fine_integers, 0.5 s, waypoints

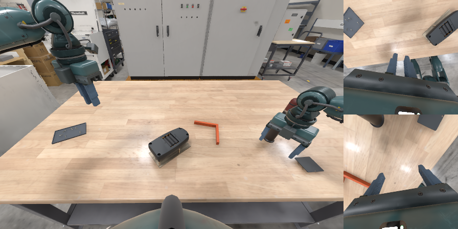R 416 -401 866, 0 0 -100, -80 -60 0, 92. L 451 250 1046, 0 0 -100, -38 -93 0, 19. Base. Head 0 39. Camera 115 0 1261, 78 0 -63, 0 -100 0
41620,-40105,86558,-28099,14050,15,9177,45088,25031,104593,30791,-6033,-43,1878,0,0,0,2,6788

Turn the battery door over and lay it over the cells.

40154,-49919,85276,-20519,23815,-36,9177,45098,25040,104578,30797,-6034,-47,1878,-12,39,-1,-5,6788
